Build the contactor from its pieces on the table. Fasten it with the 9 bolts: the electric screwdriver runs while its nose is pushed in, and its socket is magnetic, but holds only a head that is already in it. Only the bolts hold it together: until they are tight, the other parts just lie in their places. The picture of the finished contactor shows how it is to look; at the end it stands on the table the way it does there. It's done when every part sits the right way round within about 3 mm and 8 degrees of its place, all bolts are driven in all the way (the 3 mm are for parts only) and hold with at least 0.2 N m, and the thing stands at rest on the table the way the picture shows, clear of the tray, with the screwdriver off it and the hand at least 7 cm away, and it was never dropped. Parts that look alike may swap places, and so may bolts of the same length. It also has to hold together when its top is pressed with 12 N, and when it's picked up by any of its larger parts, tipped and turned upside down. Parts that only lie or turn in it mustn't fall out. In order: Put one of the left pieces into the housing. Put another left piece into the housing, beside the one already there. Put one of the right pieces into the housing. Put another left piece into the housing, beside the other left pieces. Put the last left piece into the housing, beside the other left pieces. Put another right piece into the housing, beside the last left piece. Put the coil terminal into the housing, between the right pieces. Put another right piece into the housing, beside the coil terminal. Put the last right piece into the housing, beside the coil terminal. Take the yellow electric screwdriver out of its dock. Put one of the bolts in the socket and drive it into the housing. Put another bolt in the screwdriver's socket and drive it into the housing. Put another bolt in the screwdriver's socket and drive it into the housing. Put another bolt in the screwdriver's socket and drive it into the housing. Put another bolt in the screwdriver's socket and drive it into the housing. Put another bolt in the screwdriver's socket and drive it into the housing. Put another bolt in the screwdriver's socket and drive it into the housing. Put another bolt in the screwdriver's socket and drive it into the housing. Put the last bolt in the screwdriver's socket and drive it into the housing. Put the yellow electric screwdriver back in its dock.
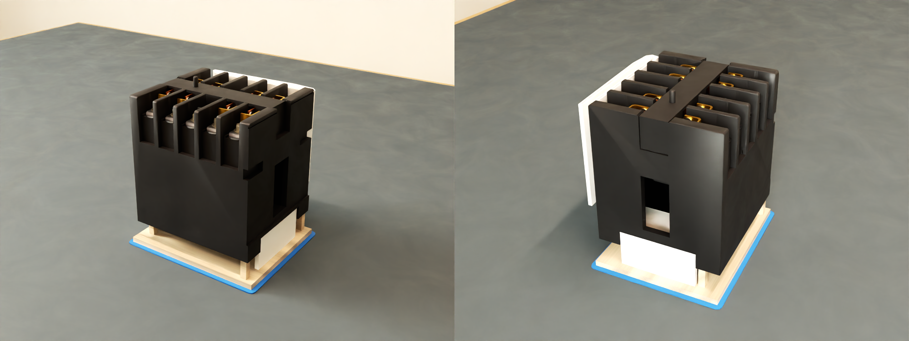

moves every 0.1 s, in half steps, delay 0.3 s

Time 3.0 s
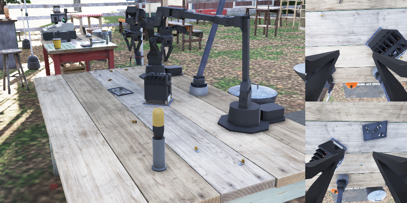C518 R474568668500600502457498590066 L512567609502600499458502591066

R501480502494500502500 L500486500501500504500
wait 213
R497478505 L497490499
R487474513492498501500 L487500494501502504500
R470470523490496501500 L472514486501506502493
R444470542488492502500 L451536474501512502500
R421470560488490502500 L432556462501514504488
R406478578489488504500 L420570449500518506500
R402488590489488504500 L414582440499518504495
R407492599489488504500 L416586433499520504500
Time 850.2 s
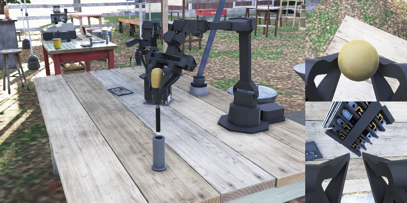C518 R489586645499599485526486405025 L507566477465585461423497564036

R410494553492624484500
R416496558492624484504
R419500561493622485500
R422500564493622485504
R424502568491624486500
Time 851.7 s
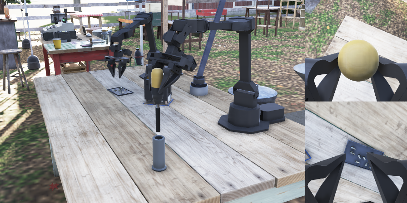C518 R446606684497600493429503571042 L506565477465585461423497564036

R492480509492514503500
hold
R496474499
hold
hold
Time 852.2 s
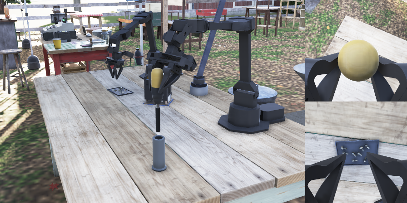C518 R444608689498600493448505585042 L506565477465585461423497564036

hold
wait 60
R499480496494506502503
R503492495496516501500
R508504493497536499489
R514512491499562496500
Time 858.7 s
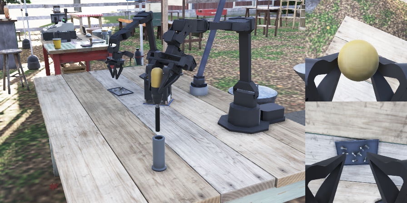C518 R444608689498600493449505586043 L506565477465585461423497564035

R518518490498584494482
R520520489500602494500
R520520489500610494492
R519520487500614494500
R521520487498616494493
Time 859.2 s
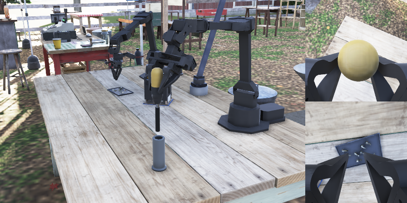C518 R446610688498600494484506599026 L506565477465585461423497564035

R521520487498616494500
R521520489498616494500
R520522489500616494500
R520524491501614496500
R522524490503610495500
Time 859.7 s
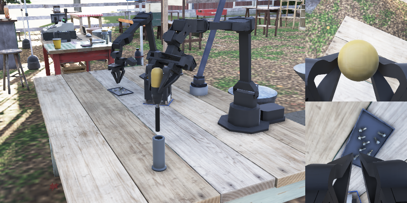C518 R450616687499600496563504578011 L506565477465585461423497564035

R523522492501598497503
R519518494501578497500
R513512494500554500495
R507506496500530500500
hold
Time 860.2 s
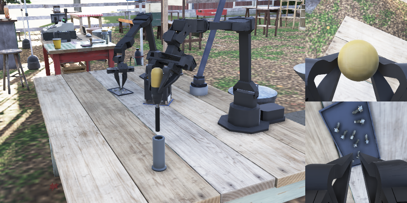C518 R453621686500600498599500511014 L506565477465585461423497564035

R503496497
hold
hold
hold
hold
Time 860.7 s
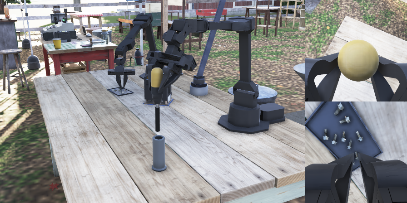C518 R454623686500600499600500493009 L506565477465585461423497564035

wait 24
R501496496
R501502497498502501500
R501508497
R501516497497502499500
R501518496
R501518496
R501514496
R499508498
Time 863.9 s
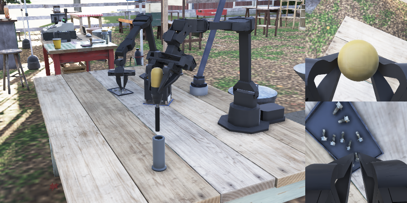C518 R455625686501600499600499492009 L506565477465585461423497564035

R499504498
hold
R499500498498500501491
hold
hold
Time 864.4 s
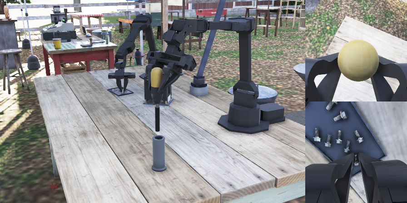C518 R455628685501600499600499492009 L506565477465585461423497564035

hold
hold
hold
hold
hold
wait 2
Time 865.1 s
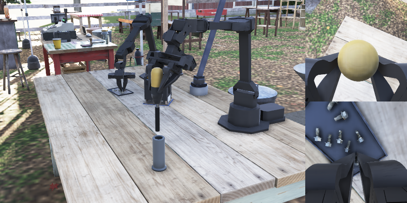C518 R454628685501600499600499492004 L506565477464585461423497564035

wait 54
R499488496498500501500 L491466505494502506500
R497468491494500502500 L479468513494506506500
R496446489491494505500 L458468533494512506500
R500428487492484509500 L436466560494520506500
R507416489492462515500 L418462582494526506500
R519424494499436522500 L409456600494530506500
R529438499505414526500 L408452609494532508500
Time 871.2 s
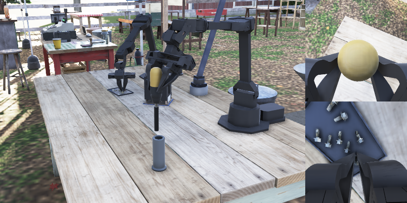C518 R455627686501600499600499492004 L504565479464585462425497566035

R535452505510398528500 L412450614494532508500
R536460507517390530500 L417450617494532508500
R532462506519386532500 L422450619494532508500
R531460504522384533500 L428452624494534508500
R530460502524384532500 L435452625497532509500
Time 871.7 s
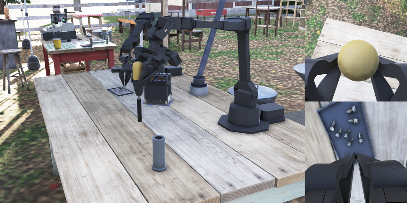C518 R459619687488599501591510541004 L488563498457585470439497579035

R530458501525386532500 L440452630497532509500
R529458499526386533500 L445450632497532509500
R530456496529386535500 L449450637497532509500
R529456492531388536500 L455452642497532509500
R530454490533388535500 L461454642497532509500
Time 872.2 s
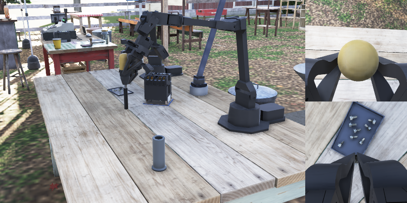C518 R465616688468595502531508595004 L475561522451585480457497590035

R532452487534390537500 L468454642499532509500
R533450487536392538500 L472454642499532509500
R535448486537392542500 L476452641499532511500
R539448485538394544500 L483450643499532511500
R541446484539394546500 L492450644501532510500
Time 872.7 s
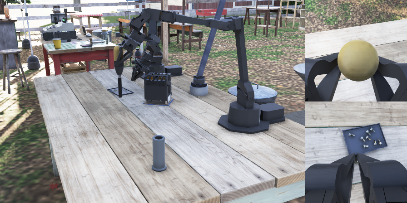C518 R471611688449586493456481588004 L468558550448585491478497597035

R544444481539396548500 L498452644501532510500
R546444480541398552500 L504452644501532510500
R551446481542400556500 L511454644501532510500
R555450481541402558500 L517454644501532510500
R559454482542404562500 L525454643501532510500
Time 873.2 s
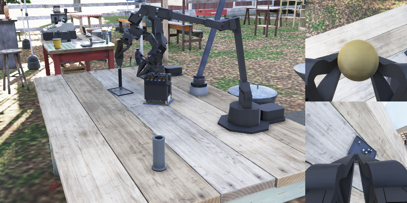C518 R479604686437573475423443528004 L465555577447585502498497600035

R563456485543408564500 L533454643501532510500
R565458486541410566500 L541452640503532509500
R570458487540412569500 L545450639503532509500
R572458488539412573500 L550450635503532509500
R576460489538414576500 L555452633503532509500
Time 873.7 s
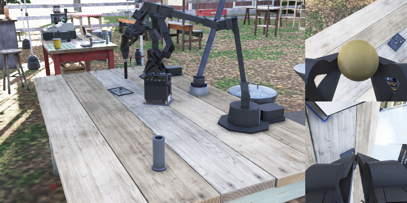C518 R489599683434558453457419460004 L470553604448584513520497598035

R582462492537414578500 L564454633503532508500
R585464497534416581500 L569454631505532509500
R590466499530418583500 L574454627505532509500
R592468503526420584500 L578456624505530509500
R589472500523426581500 L580456619504530507500
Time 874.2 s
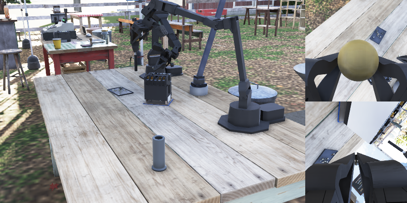C518 R503595681442544432531435431004 L480550630452584524540497592035

R577478495518436572500 L583458614506530506500
R555478481511452558500 L590456609506530506500
R526476464503470535500 L596456605509532508500
R504478454500484519500 L603456600508532506500
R493478454 L605456593508530506500
